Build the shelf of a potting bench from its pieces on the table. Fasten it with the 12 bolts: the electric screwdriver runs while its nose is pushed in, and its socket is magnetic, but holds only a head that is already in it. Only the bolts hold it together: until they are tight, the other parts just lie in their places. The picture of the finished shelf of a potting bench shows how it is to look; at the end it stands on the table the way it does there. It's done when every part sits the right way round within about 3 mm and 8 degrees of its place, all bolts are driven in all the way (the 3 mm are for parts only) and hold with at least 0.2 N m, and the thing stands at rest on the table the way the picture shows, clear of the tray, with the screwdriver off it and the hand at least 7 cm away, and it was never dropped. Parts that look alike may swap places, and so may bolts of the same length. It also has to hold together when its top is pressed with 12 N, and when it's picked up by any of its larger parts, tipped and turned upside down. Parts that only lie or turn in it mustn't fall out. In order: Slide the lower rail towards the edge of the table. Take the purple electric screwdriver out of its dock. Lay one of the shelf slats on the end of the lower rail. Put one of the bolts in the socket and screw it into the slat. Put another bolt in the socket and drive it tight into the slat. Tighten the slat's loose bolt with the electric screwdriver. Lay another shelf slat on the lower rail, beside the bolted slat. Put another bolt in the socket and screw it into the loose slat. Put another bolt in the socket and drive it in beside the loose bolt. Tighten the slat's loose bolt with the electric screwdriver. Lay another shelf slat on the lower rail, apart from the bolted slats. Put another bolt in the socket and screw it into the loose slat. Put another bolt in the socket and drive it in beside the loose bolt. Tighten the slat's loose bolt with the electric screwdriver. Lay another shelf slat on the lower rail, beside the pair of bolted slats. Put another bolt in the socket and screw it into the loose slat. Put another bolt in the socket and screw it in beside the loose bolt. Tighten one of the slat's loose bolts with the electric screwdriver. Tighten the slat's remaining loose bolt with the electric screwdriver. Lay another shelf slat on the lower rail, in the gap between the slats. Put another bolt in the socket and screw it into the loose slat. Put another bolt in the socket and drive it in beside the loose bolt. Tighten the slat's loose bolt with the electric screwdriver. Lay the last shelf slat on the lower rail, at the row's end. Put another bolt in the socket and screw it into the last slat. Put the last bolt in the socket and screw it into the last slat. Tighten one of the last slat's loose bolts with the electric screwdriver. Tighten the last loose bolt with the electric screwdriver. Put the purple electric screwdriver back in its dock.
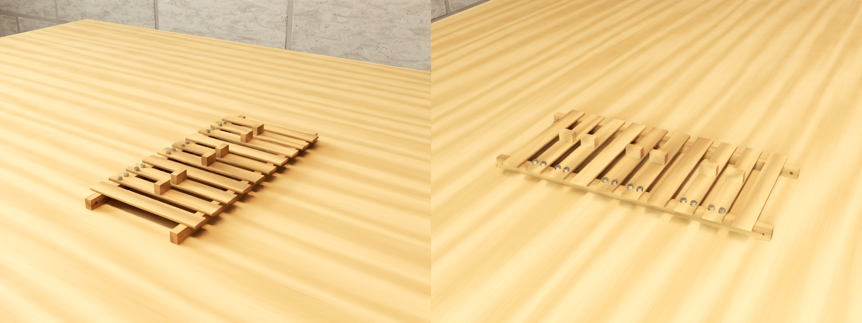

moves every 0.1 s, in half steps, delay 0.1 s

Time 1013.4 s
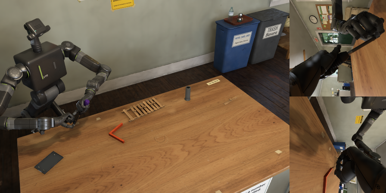C537 R372777557575566509495492600000t517541603i519553609m506545563r490543556l478542551e263737530 L396749546532555423575534556000t564403579i521471572m505473562r489475557l471455574e408746670

hold
hold
hold
hold
L499498503
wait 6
L498498504
hold
hold
L499498503
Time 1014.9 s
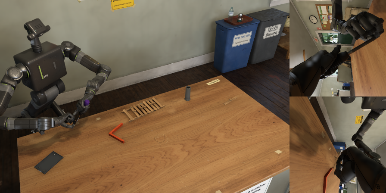C537 R372777557575566509495492600000t517541603i519553609m506545563r490543556l478542551e263737530 L396749546532556423575534556000t564403579i521471572m505473562r489475557l471455574e408746670

hold
Rt502511495
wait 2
L499492503
L504488502
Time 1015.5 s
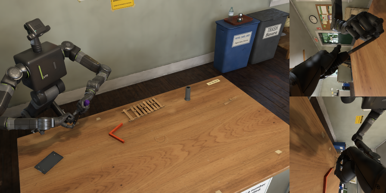C537 R372777557575566509495492600000t517541604i519553609m506545563r490543556l478542551e263737530 L396749546532556423575534556000t564403579i521471572m505473562r489475557l471455574e408746670

L506482503
L510482501
L508484502
hold
